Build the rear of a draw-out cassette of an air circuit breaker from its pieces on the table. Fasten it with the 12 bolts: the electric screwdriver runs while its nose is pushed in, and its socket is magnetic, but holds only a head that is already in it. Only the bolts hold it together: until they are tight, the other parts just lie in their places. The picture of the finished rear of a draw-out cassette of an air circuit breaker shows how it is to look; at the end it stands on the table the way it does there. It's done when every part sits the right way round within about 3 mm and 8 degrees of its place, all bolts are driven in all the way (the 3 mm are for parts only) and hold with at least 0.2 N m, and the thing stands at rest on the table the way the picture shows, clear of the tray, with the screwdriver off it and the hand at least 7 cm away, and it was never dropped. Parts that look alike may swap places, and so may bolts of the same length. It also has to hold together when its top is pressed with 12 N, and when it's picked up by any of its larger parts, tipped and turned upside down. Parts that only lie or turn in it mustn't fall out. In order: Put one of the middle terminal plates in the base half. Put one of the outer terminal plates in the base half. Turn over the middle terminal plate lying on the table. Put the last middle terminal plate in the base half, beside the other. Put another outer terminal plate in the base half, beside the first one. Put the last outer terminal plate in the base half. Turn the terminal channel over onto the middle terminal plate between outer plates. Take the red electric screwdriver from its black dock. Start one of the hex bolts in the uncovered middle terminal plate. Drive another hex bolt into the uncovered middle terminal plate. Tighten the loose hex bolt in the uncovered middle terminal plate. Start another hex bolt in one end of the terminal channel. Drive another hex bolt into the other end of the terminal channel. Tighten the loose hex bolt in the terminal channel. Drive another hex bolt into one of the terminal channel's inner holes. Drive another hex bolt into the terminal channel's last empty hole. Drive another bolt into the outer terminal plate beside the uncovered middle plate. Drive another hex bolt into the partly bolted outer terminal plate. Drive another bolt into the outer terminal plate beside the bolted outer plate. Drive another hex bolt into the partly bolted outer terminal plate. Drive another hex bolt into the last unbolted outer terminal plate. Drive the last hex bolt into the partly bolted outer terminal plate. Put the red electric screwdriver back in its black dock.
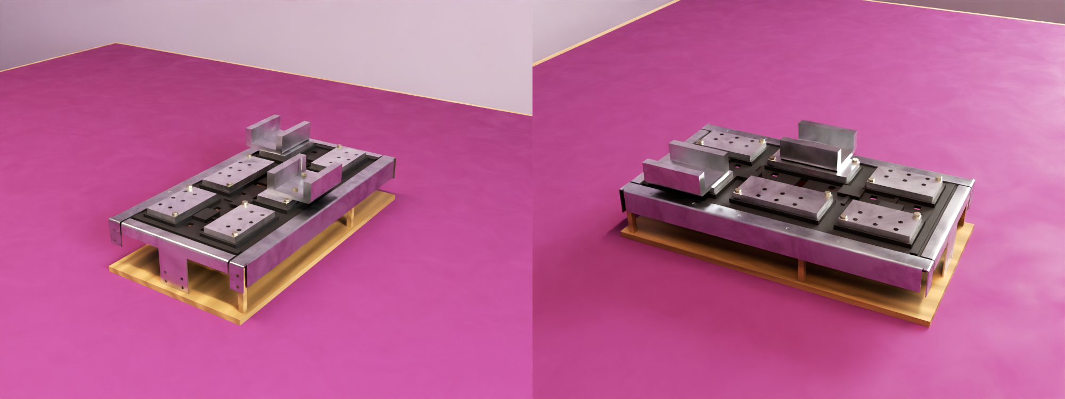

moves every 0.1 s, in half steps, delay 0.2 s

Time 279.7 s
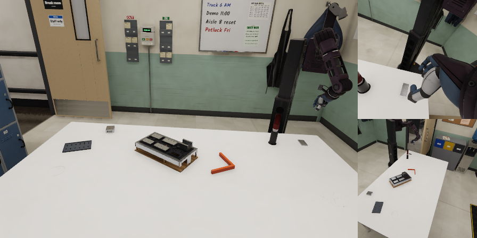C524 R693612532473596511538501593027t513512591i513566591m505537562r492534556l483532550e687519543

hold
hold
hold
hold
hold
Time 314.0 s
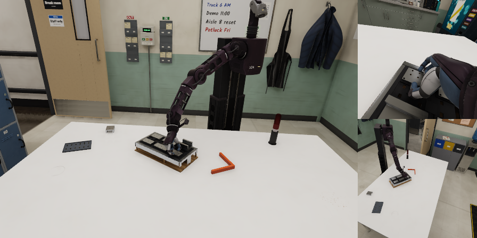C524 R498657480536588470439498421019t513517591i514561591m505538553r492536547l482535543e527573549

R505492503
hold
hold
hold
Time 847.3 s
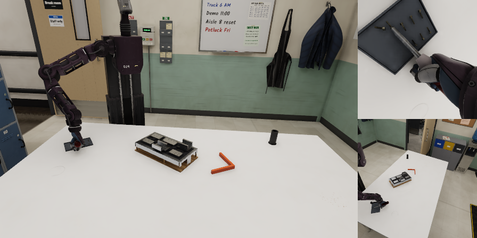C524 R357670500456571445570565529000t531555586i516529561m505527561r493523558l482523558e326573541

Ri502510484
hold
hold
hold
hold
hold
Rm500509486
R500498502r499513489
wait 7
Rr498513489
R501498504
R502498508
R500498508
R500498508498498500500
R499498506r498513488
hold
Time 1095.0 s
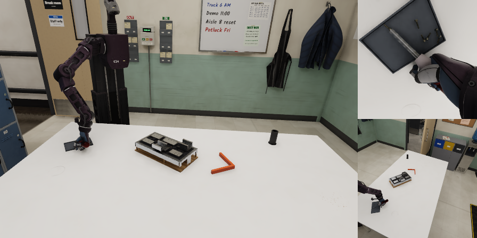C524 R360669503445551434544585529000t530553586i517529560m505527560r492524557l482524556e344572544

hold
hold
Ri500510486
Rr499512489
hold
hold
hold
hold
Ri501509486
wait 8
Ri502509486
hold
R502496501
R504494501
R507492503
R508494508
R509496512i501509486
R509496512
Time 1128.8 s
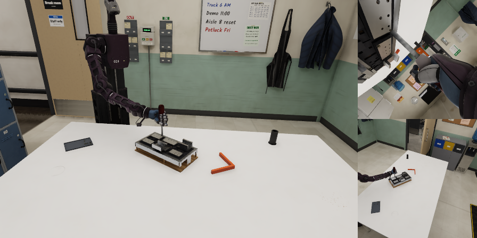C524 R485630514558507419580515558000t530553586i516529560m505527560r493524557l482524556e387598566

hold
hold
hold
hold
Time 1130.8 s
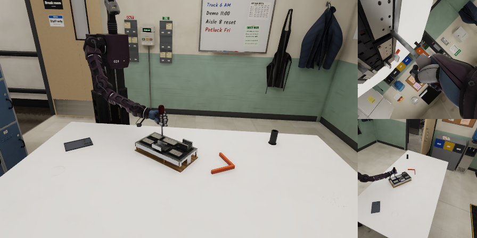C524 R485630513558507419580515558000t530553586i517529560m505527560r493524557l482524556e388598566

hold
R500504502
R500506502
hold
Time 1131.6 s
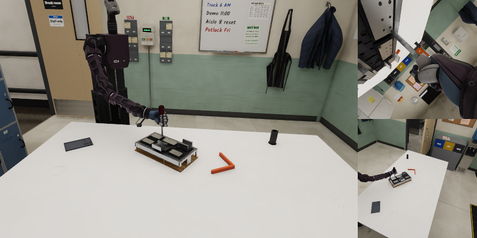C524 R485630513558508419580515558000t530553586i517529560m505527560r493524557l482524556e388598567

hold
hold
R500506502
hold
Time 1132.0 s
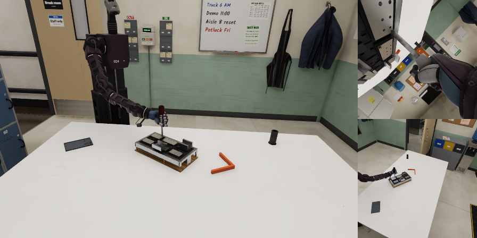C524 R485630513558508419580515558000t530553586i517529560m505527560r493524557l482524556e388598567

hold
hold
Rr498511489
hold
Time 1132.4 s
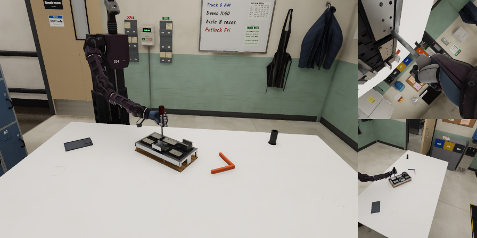C524 R485631513558508419580515558000t530553586i517529560m505527560r493524557l482524556e389598567

hold
hold
R499504502
hold
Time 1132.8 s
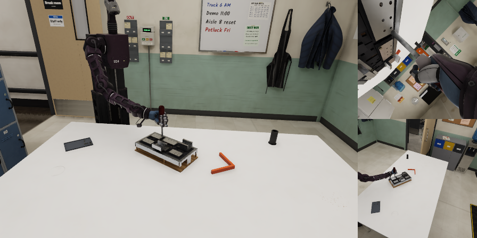C524 R485631513558508419580515558000t530553586i517529560m505527560r492524557l482524556e389598567

hold
hold
hold
hold
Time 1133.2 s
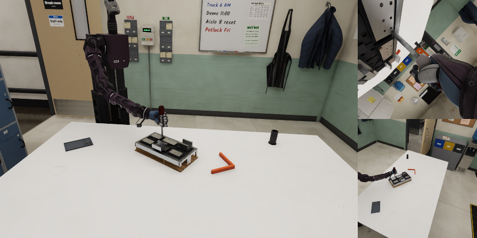C524 R485631513558508419580515558000t530553586i517529560m505527560r492524557l482524556e388598567

R499506502
hold
R500504502
Ri500509485
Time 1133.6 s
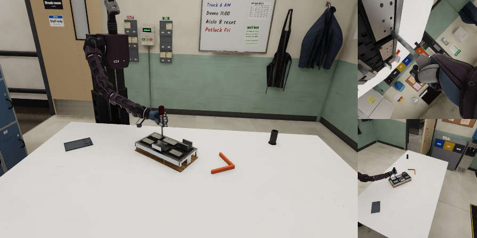C524 R485631513558508419580515558000t530553586i517529560m505527560r492524557l482524556e388598567

hold
R499504502r499512489
R499506502
hold
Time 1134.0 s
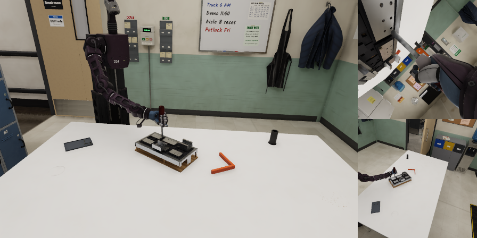C524 R485631513558508419580515558000t530553586i516529560m505527560r492524557l482524556e389598567

hold
R499504502i501509486
hold
hold
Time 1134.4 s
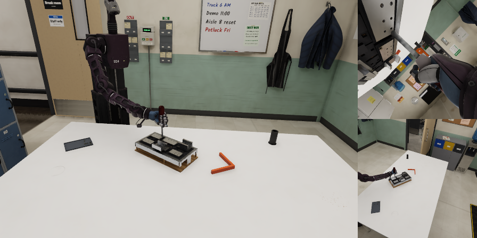C524 R485631513558508419580515558000t530553586i516529560m505527560r493524557l482524556e389598567

hold
hold
R500502502
R501500504
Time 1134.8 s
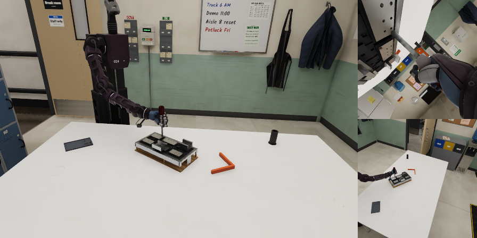C524 R485631513558508419580515558000t530553586i516529560m505527560r493524557l482524556e389598567

R499496504
R499494504
R499492502
R499490502
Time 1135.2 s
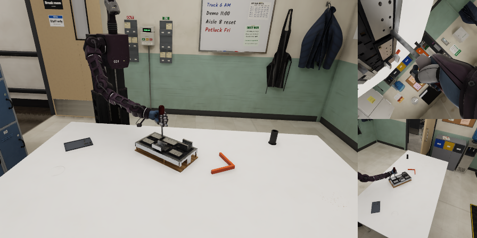C524 R485630514558507419580515558000t530553586i516529560m505527560r493524557l482524556e388598567

R500482502i502509486
R500476502
R500478502
R500484502
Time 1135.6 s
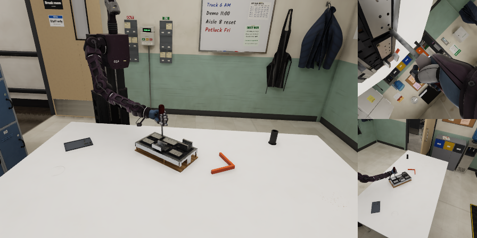C524 R485628513558507419580515558000t530553586i517529560m505527560r493524557l482524556e387598566

hold
hold
Ri501509486
hold
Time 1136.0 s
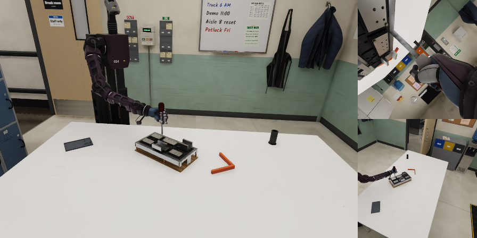C524 R485626513558507419580515558000t530553586i517529560m505527560r493524557l482524556e385597564

hold
hold
hold
Rm499511490
hold
Rr499511488
hold
hold
hold
hold
hold
Rm500511490
hold
hold
hold
hold
Rr498511489
hold
hold
hold
hold
hold
hold
hold
hold
Rm500510490
Ri500509486
Rr499512489
hold
hold
hold
Ri501509486
hold
hold
hold
hold
hold
hold
hold
hold
hold
hold
hold
hold
Rm499510490
hold
hold
Ri502509486
hold
hold
hold
hold
hold
hold
Ri501509486r498511489
hold
hold
hold
hold
hold
Rm500510490
hold
hold
hold
hold
hold
hold
hold
hold
hold
hold
Rr499511489
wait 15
Ri500510486
hold
hold
R501488504
R501478504
R495472503499498502500
R482476504497496503500i501510486
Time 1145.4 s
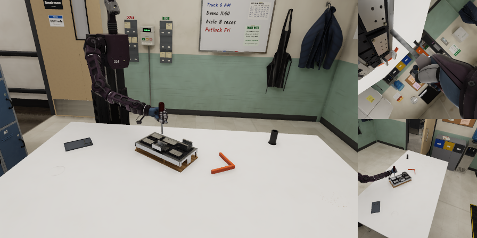C524 R485625513558507419580515558000t530553586i516529560m505527560r493524557l482524556e385597564

R467486510491492506500
R454500515488490509500
R439512519482486512500
R427518521479484515500
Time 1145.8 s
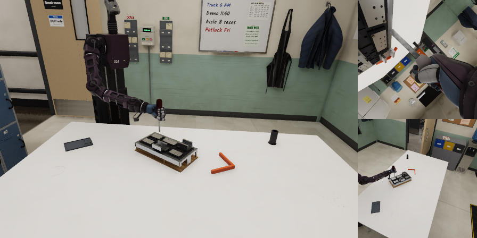C524 R481622514561505421577520560000t530553586i516529560m505527560r493524557l482524556e378595559

R417520524476480518500
R411520523474478519500i502509486
R411522525474478521500
R412524527475478522500
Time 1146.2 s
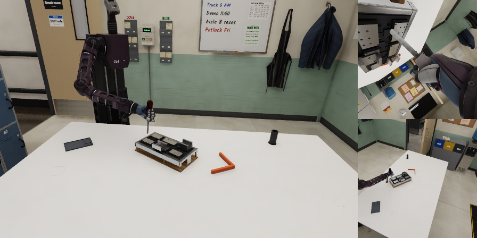C524 R466625519569500428567538564000t530553586i516529560m505527560r493524557l482524556e363593555

R412524527475478522500
R411524523475478522500
R409524522477476524500
R412526521479476525500
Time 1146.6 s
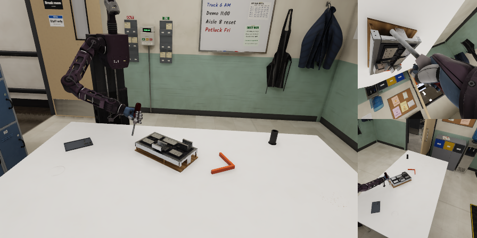C524 R448631524579499439550558564000t530553586i517529560m505527560r493524557l482524556e346588553

R417524524479474525500
R420522527481474525500
R420522527481474525500
R422522527481474525500
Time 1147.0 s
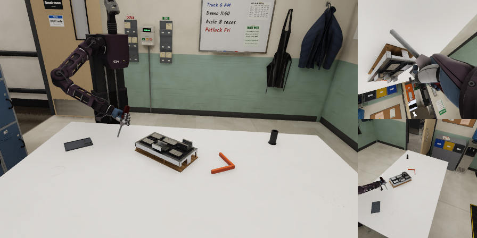C524 R430636529588504454528574561000t530553586i517529560m505527560r493524557l482524556e334580551

R423522529483472525500
R423522531486470526500
R427522530486470526500
R431522529487470524500i501510486
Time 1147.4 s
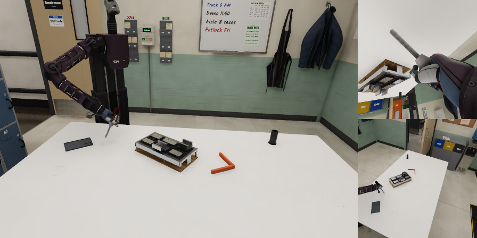C524 R414642535594515469504584554000t530553586i517529560m505527560r493524557l482524556e326571550

R429522531487470524500
R427522532490470525500
R429522531490468525500
R435524530489468523500
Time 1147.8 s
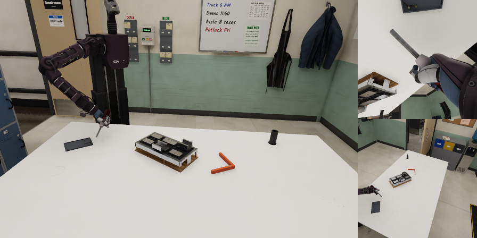C524 R399647541595528487480588543000t530553586i516529560m505527560r493524557l482524556e321564551

R441524530489466521500
R441522530491466521500
R442520532491466523500
R442520532491468523500
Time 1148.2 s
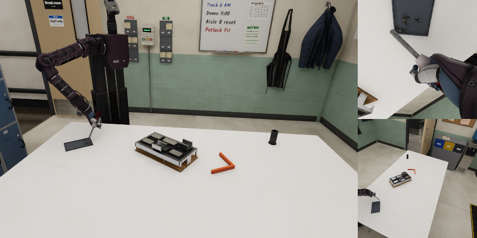C524 R385652548591542506459586529000t530553586i516529560m505527560r493524557l482524556e318560552

R443518530491468521500
R443518530492466518500
R445518529492464518500
R443520530492464518500
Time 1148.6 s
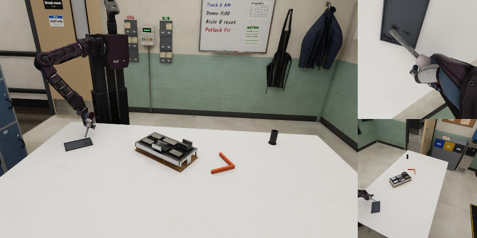C524 R373657554581555523442581512000t530553586i516529560m505527560r493524557l482524556e315558553

R451520528492468516500
R459518526493472514500
R470518521495478512500
R479516515496484509500
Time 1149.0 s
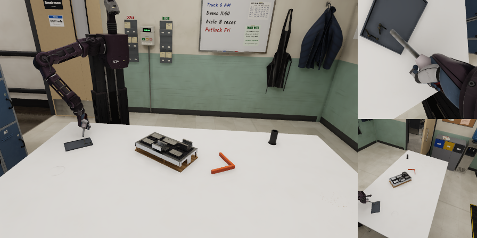C524 R361661559567564537433574493000t530553586i516529560m505527560r493524557l482524556e314558554

R488518509497490507500e515508492
R497520503
R502516500
hold
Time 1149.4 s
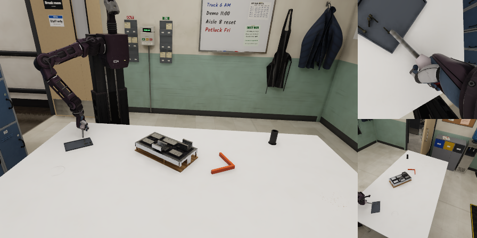C524 R357665562560568542431570484000t530553586i516529560m505527560r493524557l482524556e315559554

hold
hold
hold
hold
R500498502
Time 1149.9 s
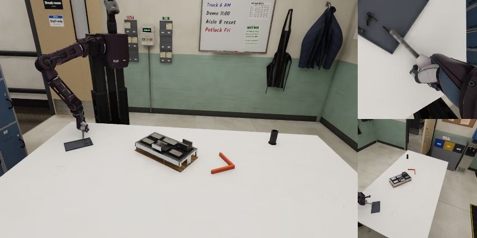C524 R357667562559569542431570484000t530553586i516529560m505527560r493524557l482524556e317561553

R500498502498500500500
hold
hold
hold
hold
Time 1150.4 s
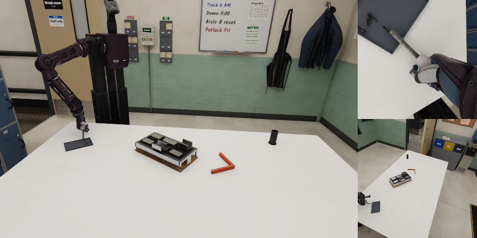C524 R357667562560569542431570483000t530553586i516529560m505527560r493524557l482524556e316561553

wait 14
R505504503500500502500
R509512504503502503500
R505510503
R496502499
R489498498
R487498497
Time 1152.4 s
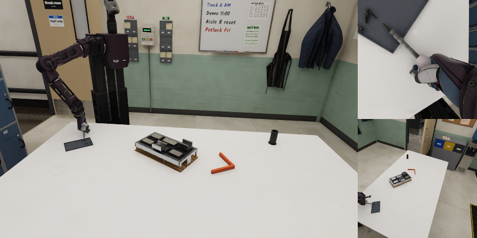C524 R358669562559569542430570485000t530553586i516529560m505527560r493524557l482524556e318562552

R495500495
R502502491
R509502494
R510500498
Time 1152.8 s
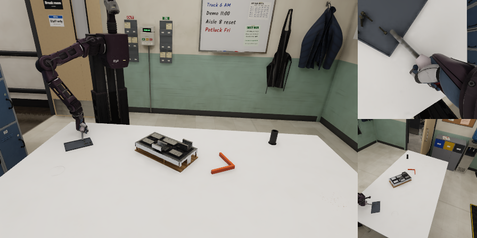C524 R356669562559569542430570485000t530553586i516529560m505527560r493524557l482524556e317562553

R509498504
R507498504
R505498505
R507498504
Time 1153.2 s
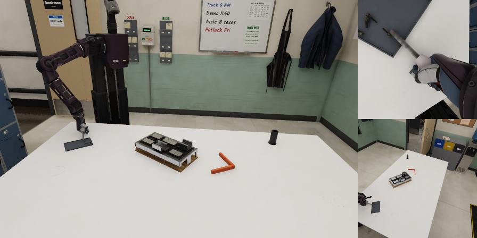C524 R357670561559569542430570485000t530553586i516529560m505527560r493524557l482524556e319563552

R507500504
R507500504
R503498505i501510486
R500496508
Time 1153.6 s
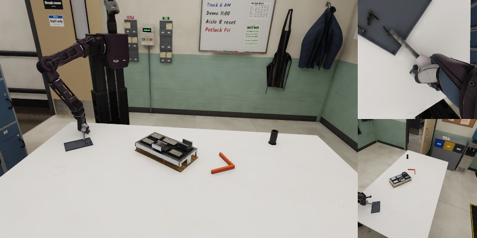C524 R358670561559569542430570485000t530553586i516529560m505527560r493524557l482524556e319563552

R498496509
R501494512
R512496509500510500500
R524496507500524500500
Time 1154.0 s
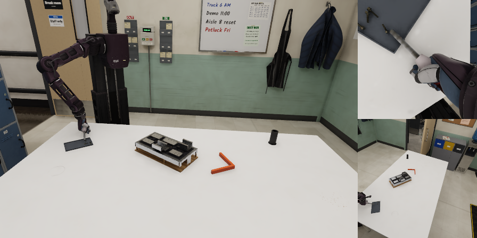C524 R359669562559569542430570485000t530553586i516529560m505527560r493524557l482524556e319563552

R536498504500532500500
R539498501500534502500
R539498499500534502500
R538496497500534500500
